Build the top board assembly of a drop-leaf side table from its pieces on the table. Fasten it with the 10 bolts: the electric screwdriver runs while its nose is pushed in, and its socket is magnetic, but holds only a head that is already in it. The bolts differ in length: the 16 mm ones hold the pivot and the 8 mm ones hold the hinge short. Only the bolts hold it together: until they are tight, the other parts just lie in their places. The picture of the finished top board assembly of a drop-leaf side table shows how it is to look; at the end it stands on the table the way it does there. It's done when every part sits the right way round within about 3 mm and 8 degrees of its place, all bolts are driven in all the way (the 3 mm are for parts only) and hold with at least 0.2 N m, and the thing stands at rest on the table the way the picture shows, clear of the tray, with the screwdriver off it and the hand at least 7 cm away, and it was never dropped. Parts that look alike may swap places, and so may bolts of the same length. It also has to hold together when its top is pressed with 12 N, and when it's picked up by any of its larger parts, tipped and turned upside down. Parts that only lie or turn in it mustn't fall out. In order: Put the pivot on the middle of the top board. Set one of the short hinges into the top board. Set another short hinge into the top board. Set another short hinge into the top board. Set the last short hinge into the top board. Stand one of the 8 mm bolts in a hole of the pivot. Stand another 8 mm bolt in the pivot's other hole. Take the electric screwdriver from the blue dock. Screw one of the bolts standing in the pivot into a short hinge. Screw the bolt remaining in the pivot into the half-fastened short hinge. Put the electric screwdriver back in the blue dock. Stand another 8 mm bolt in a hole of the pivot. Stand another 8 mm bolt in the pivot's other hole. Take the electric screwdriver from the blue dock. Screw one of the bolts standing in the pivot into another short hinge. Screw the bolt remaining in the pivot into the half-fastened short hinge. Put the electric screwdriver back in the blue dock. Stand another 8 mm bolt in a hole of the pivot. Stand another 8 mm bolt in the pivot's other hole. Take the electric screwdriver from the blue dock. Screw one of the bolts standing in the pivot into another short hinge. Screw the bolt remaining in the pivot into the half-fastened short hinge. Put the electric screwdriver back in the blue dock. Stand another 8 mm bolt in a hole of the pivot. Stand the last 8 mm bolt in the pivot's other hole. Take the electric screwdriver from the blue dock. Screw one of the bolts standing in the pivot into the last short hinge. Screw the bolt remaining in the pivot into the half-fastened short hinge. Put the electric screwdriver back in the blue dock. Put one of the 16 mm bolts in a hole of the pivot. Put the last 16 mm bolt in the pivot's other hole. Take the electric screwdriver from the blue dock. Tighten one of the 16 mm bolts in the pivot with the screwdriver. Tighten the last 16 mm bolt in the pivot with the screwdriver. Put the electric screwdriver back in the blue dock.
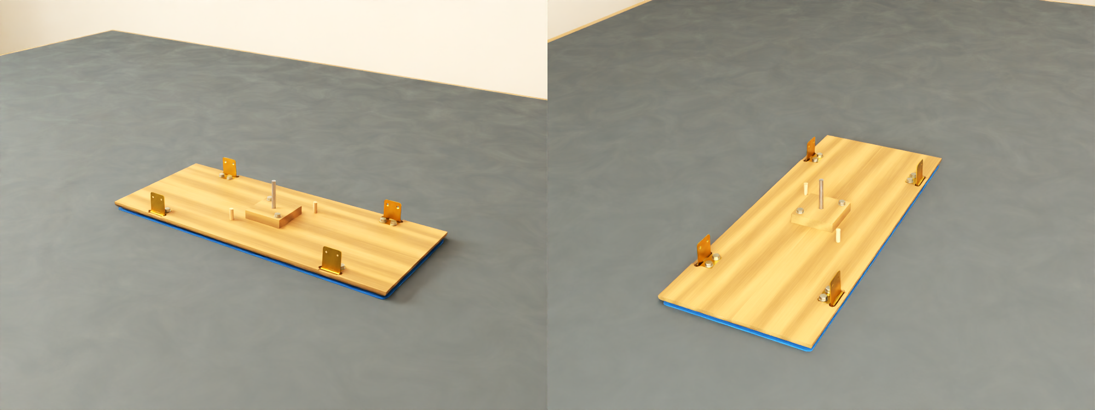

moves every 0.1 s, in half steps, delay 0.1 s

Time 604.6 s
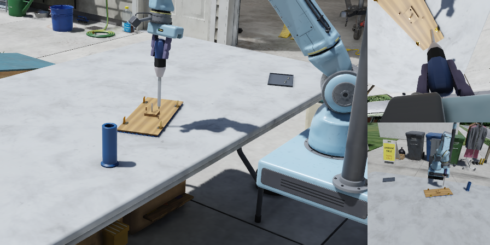C522 R483615666489598486578500438033e550535629

R505528482499512499500
R504520493500506500500
R503510497
hold
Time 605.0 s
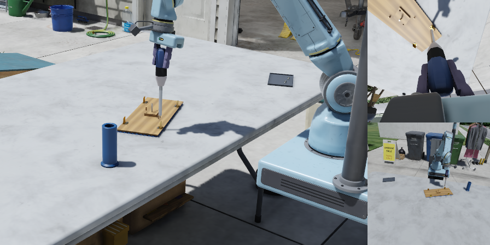C522 R484621661487598487571500430033e550535625

R500498500
hold
hold
hold
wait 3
